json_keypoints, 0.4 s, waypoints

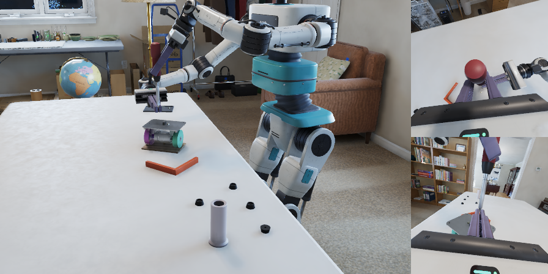R 583 -15 153, 9 99 -12, 100 -9 0, 3. L 591 -8 298, 55 -15 -82, -26 -97 0, 30. Base. Camera 981 1400 572, -36 -87 -34, -92 39 0
{"right": {"points": [572.4, -134.0, 166.6, 571.6, -14.3, 152.6, 594.4, -16.4, 152.7]}, "left": {"points": [525.4, 9.4, 397.0, 584.8, -32.4, 298.2, 597.8, 16.2, 298.3]}, "base": [0.0, 0.0, 0.000]}

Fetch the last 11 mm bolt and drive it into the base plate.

{"right": {"points": [571.9, -134.5, 165.3, 570.8, -14.8, 151.0, 594.5, -16.9, 151.0]}, "left": {"points": [525.5, 9.5, 413.8, 586.3, -27.6, 315.2, 596.7, 11.4, 315.2]}, "base": [-0.1, -0.1, 0.000]}
